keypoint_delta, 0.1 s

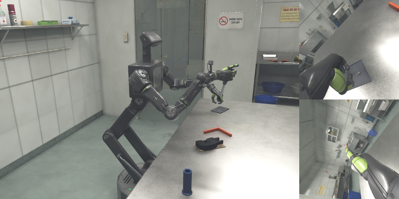R 517 295 1612, 54 -26 80, 84 23 -49, 0, tips 65 95 80, 22 55 84, 5 52 82, -12 50 80, -30 55 81. L 566 689 2037, 3 100 -3, -78 4 62, 4, tips 18 -33 107, 18 -61 108, 6 -43 74, -10 -40 66, -21 -39 60. Base. Camera 749, -1 30 95, 100 2 0

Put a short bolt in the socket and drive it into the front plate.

R500499500500501500500501500t499500500i500499499m500500499r500500499l500501501 L501519495502501497496501504t500500500i500501499m500500499r500500500l500500500 B500500500
